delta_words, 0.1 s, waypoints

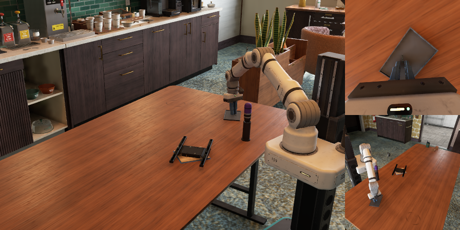R 365 912 2212, 7 99 -12, -86 0 -51, 12. Base. Camera 930, 0 39 92, 100 0 0

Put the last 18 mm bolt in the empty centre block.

R down 1 cw 1 B500500500
